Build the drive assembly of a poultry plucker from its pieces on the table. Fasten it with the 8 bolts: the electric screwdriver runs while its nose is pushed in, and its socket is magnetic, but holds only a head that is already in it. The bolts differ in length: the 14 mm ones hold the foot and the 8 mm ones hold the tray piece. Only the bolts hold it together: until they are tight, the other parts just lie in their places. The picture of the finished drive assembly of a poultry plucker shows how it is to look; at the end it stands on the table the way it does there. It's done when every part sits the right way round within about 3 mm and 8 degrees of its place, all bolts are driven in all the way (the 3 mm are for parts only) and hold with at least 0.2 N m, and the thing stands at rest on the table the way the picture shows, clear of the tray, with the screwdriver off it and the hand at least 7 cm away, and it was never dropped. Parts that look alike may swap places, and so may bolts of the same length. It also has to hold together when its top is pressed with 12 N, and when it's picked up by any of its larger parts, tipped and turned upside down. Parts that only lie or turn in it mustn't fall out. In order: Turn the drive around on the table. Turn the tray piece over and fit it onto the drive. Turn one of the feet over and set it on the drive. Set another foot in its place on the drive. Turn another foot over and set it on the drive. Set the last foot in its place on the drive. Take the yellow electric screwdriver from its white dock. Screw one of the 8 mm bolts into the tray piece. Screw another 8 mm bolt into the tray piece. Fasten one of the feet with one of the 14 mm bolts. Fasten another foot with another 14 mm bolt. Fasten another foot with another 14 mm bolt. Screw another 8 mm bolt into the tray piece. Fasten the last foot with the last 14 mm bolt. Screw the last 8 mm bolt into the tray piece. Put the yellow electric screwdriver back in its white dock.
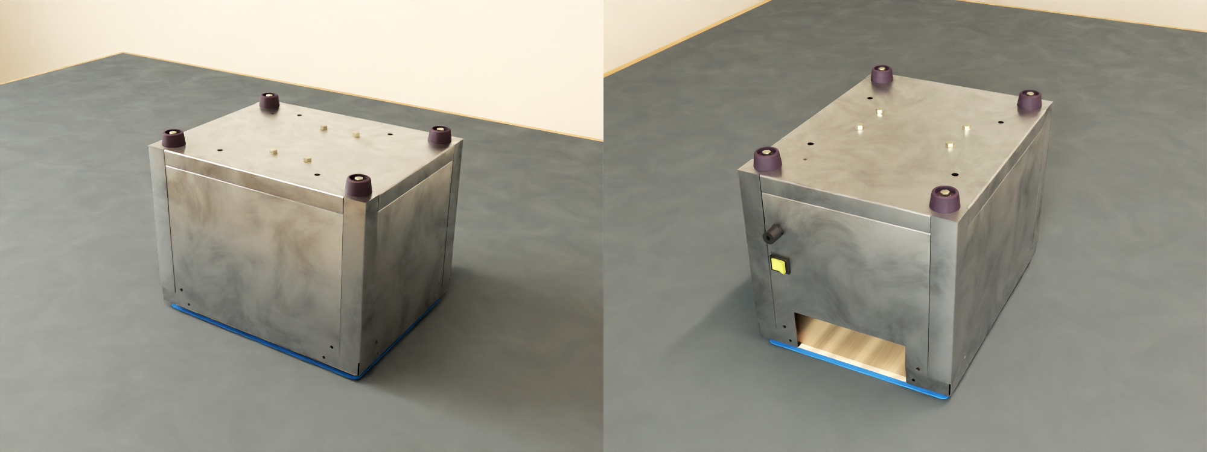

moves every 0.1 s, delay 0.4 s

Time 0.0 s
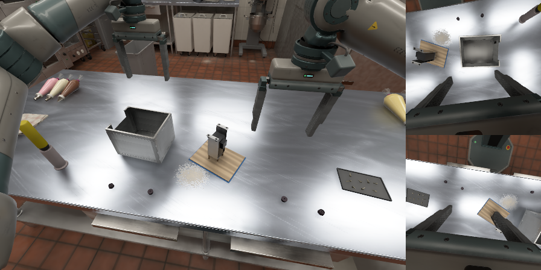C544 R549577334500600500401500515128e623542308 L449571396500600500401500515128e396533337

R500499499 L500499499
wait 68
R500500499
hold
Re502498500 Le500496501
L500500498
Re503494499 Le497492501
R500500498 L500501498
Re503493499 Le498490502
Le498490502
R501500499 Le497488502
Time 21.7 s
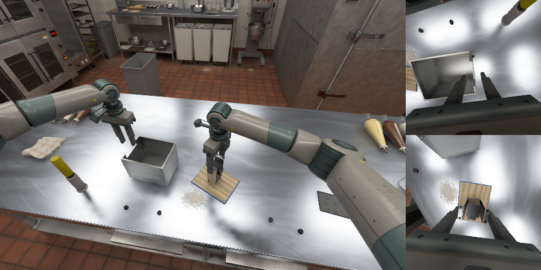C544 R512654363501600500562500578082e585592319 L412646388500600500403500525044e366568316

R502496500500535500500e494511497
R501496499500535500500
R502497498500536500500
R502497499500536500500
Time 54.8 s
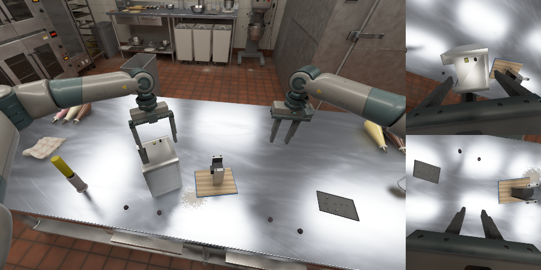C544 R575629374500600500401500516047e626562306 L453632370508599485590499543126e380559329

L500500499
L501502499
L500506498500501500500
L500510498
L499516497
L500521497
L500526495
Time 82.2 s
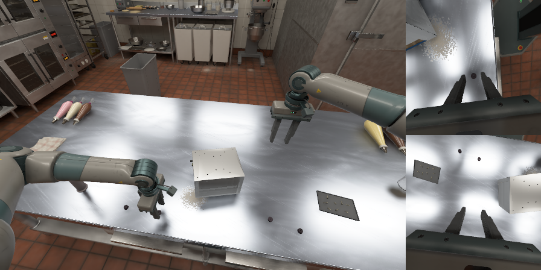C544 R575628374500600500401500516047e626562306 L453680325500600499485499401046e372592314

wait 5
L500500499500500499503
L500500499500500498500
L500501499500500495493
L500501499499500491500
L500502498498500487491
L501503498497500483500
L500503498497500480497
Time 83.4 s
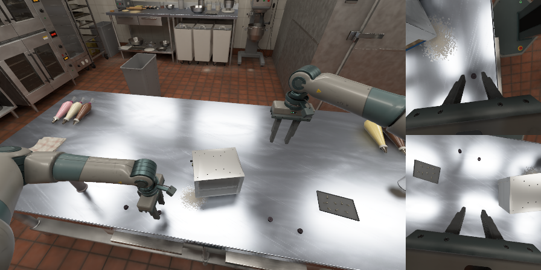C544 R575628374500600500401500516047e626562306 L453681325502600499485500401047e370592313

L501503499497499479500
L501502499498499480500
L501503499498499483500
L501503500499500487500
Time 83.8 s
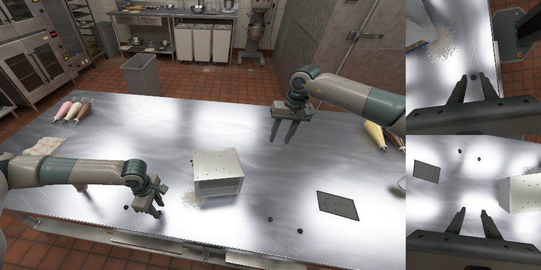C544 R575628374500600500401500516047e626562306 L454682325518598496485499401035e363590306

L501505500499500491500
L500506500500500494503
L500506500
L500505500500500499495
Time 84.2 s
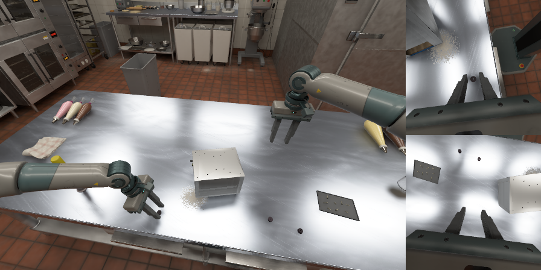C544 R576628374500600500401500516047e626562306 L454683325537593494485499401035e356588298

L501503499
L501502499
hold
hold
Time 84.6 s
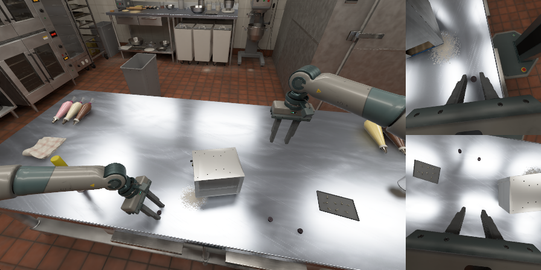C544 R576628374500600500401500516047e626562306 L454685325542590494485500401035e355588297

hold
hold
hold
hold
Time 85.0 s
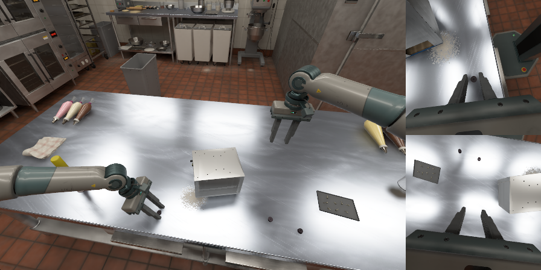C544 R575628374500600500401500516047e626562306 L454686325542591493485500401033e355589297

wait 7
L501499499500500500476
hold
hold
L500499499
hold
hold
hold
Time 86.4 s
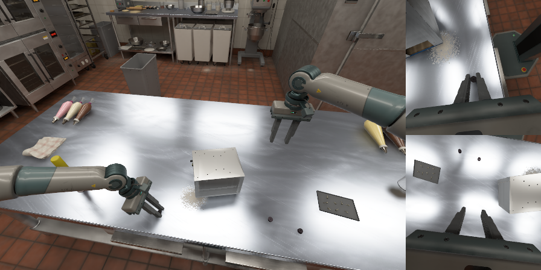C544 R575628374500600500401500516047e626562306 L454686325542591493485500401018e355589297

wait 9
L501498499
R499499498501502501500 L500495499e501496503
R498498498502505502503 L501490499
R496497497502510504500 L502481500500500499500
R494496496503514506496 L506472501500500496500
R492495495504518507500 L512464503499500492500
R490495495505520508495 L521459505498500488500
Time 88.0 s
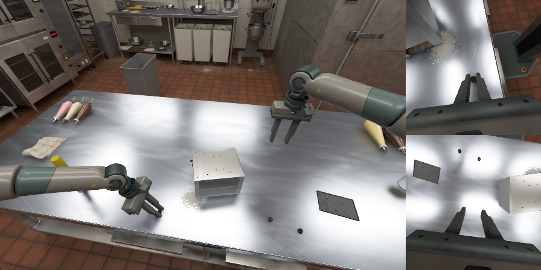C544 R575629374500600500401500517047e626562305 L454685325542591493485500401018e355588297

R490495495505521508500 L530456508497500483500
R490495494505522509500 L537455511497500480500
R490495495505522509500 L541454513497500478500
R490494495505522509500e512503487 L542454514497500477500
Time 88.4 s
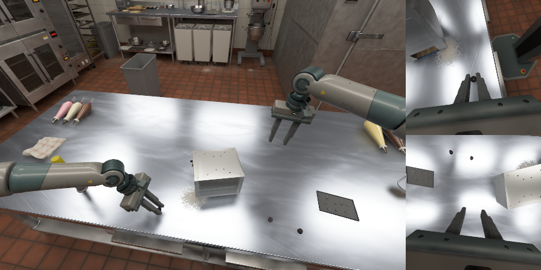C544 R573628373494600504406493532045e630563303 L456677326546588493485500401018e353585296

R490494495505522509503 L542453513497500476500
R490494495504522510500 L542453513496499476500
R490495494503522511496 L541453512496499476500
R490495495502521512495 L540453513496499476500
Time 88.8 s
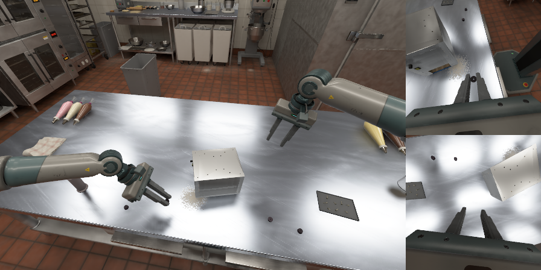C544 R570626372487598512417482553045e634565298 L467663329564576490485500401018e354584297

R490495495502521512500 L540452513497500475500
R490494495501520513500 L540452514497500476500e516527508
R490494495501520514500 L540452513497500476500
R490494495501520514500e510508487 L539452513497499476500
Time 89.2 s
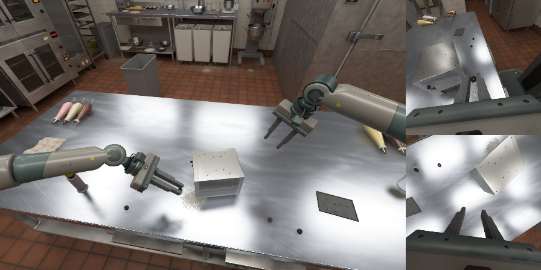C544 R566626371480596521436471571043e638568294 L481649334581557487485499401018e357589299

R490494495501521514503 L539452512496499476500
R490494494501520514500 L538453512496499476500
R490494494500520514495 L537452512496500476500
R491493494500519515500 L536452513496500476500
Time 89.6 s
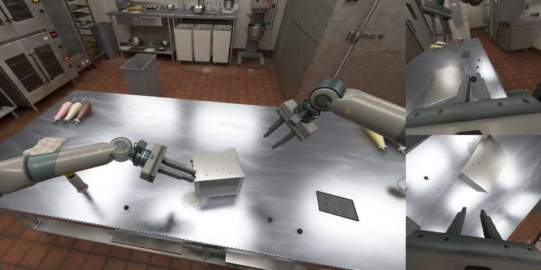C544 R563623369472592528458463583043e641570290 L493633339593533485485500401018e362596301

R490493494499519515500 L536452513497500475500e542540506
R490493494498518516500 L535454512497499476500
R489493494497517517500 L531458511497499478500
R489493494497517517500 L526464509497499482500
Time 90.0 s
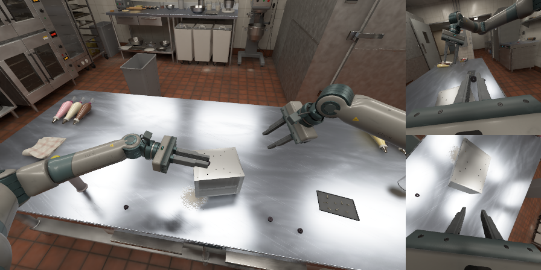C544 R560621368466587535485458589041e644572285 L506617343599507485485499401018e372608304

R489493495497517518503 L518473506498499487500
R489493495497517518500 L512482504498500491500
R489493495497516518495
R489493494497516518500 L502495500
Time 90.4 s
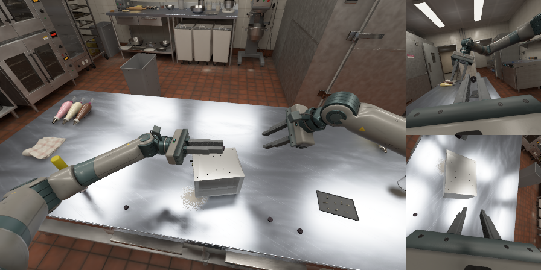C544 R556620366459581541511459591041e646575281 L516603347597481485485500401018e385620305

R489493494496516518500
R490493494496515518500
R490492494495514519500
R490493494494513519500
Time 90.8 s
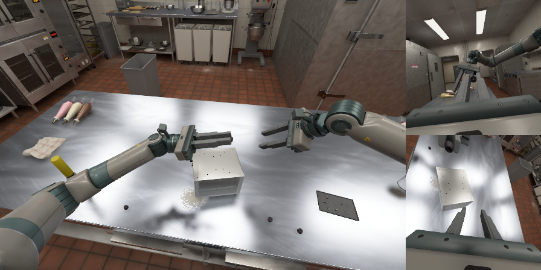C544 R553618365452574547535468588038e648579276 L520598349595471485485500401018e390624306

R489493494494513520500
R489493494493512520503
R489493494493512521500
R490493494493511521494
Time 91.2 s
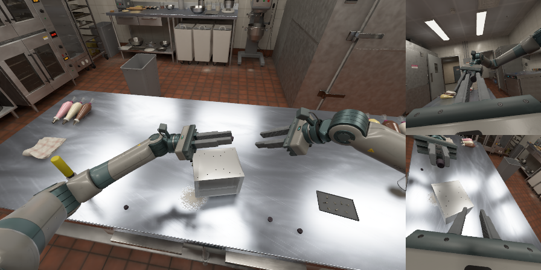C544 R550616364446566552555481581039e649583272 L521598349595471485485500401018e390624306

R490493494493511521500
R490492494493511520500e500514488
R489492493493511520500
R489492493493510521500
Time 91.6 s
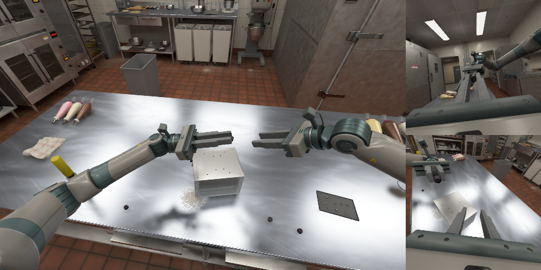C544 R547614362439557555568502573042e650588267 L521598349595471485485500401018e390624306

R489493493492508521500
R489493493491507521500
R489493493490506521500
R489492493490505522503
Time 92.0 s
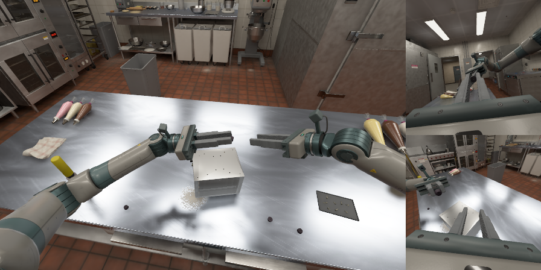C544 R544612360434547559574524563036e649593263 L520598349595471485485500401018e390624306

R490492493490505522500e498514491
R490492493490505522495
R490492493490505522500
R490492493490504522500
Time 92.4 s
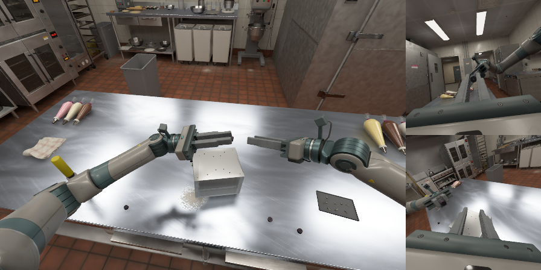C544 R540610359429537560570547554036e648599260 L521598349595471485485500401018e390624306

R491492494490504522500
R491492493490503521500
R490492493489502521500
R489492492489500521500e496508496
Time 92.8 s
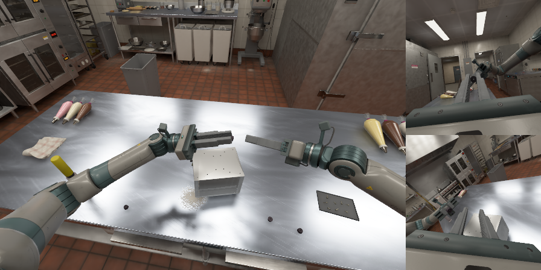C544 R537607357424526560558569543034e647603256 L521597349595471485485500401018e390624306

R489492492488499521500
R490493491488498521500
R491492492488498521500
R491492493488498521500
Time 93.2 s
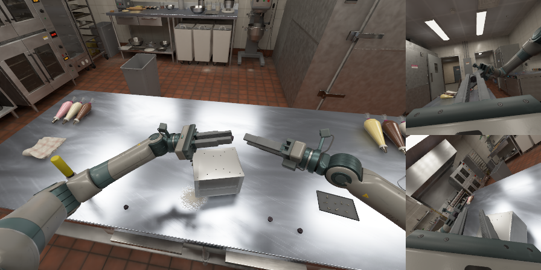C544 R535605355421515560541586532034e645608254 L521597349595471485485500401018e390624306

R491492493488498521500
R491492493488498520500
R491492493489498519500
R493493494491498516500
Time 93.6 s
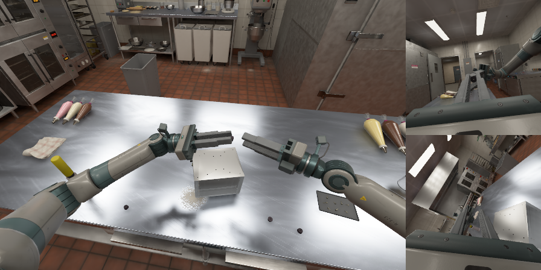C544 R532603352418504557518596520034e645610253 L521598349595471485485500401018e390624306

R494495495494499512500
R496496496496499508500
R498497498498500505500
hold
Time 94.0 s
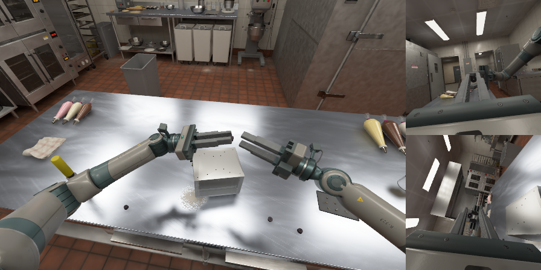C544 R529601351417493555496600507034e639619249 L521598349595471485485500401018e390624306

R499499499
hold
hold
hold
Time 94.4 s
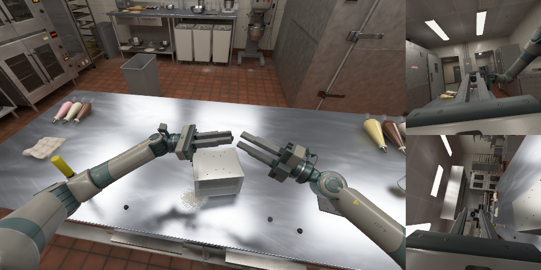C544 R528600350417488555487599502034e636623248 L521598349595471485485500401018e390624306

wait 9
R498499499
R495499500
R492498500
R489498501
R488497501
